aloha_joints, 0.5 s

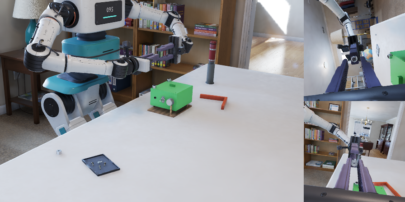R joints 52 58 -73 109 -13 41 -103, 402 -23 232, 1 100 0, 100 -1 -1, 17. L joints 65 60 -90 108 0 42 -25, 400 33 231, 0 -100 0, 0 0 -100, 34. Torso joints 330. Camera 1226 -1449 615, -47 81 -34, 86 51 3
[1.128, 1.052, -1.563, 1.892, -0.007, 0.731, -0.430, 0.26, 0.902, 1.011, -1.279, 1.897, -0.232, 0.715, -1.806, 0.13, 0.330]

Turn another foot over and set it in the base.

[1.128, 1.053, -1.563, 1.893, -0.008, 0.731, -0.430, 0.26, 0.911, 0.991, -1.285, 1.902, -0.246, 0.690, -1.792, 0.00, 0.330]
